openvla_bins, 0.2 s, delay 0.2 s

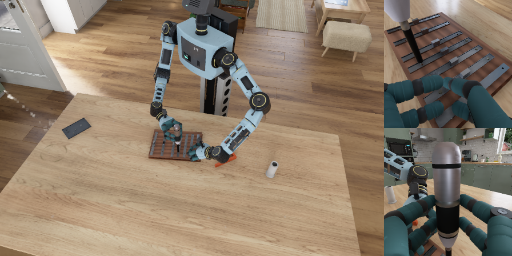R -77 39 1252, 55 65 -52, -83 43 -35, 26, tips 18 -21 130, 19 21 131, -19 21 131, -19 -21 131. L 1 115 1345, -61 -5 79, 66 -58 47, 0, tips 1 -1 132, 19 -13 105, -19 -13 106, -19 13 106. Base. Camera 1166, -1 -64 -77

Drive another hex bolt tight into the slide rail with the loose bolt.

128 129 129 128 128 128 25 128 128 128 128 128 128 128 128 128 128 128 128 128 128 128 128 128 128 0 128 128 128 128 128 128 128 128 128 128 128 128 128 128 128
